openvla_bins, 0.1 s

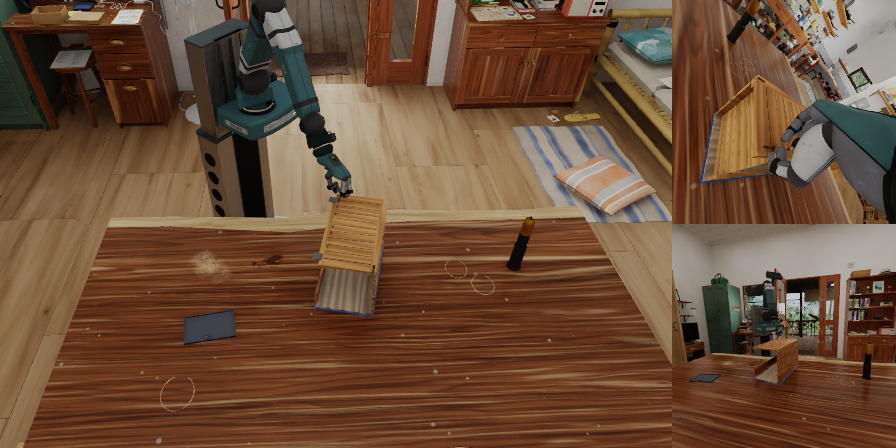R 6 -88 1633, -6 84 53, 71 41 -58, 3, tips 18 33 106, 18 61 108, 6 43 74. Base. Camera 1282, 1 -73 -69

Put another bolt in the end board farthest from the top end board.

128 130 130 128 128 128 9 128 128 128 128 128 128 128 128 128 128 128 128
